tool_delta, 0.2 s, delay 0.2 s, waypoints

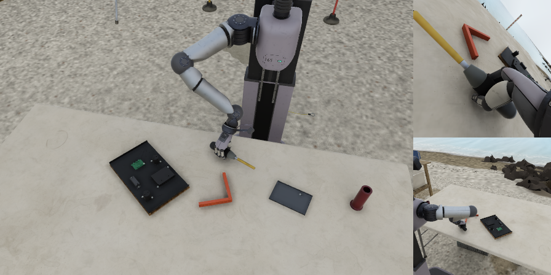R 66 1114 856, 9 99 -8, -67 0 -74, 4, tips 12 26 102, 18 46 104, 4 38 102, -10 43 101. Base. Camera 1125, -1 76 65, 100 1 0

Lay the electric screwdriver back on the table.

R500500500500500500527t500487503i499511501m499519504r500517500 B500500500
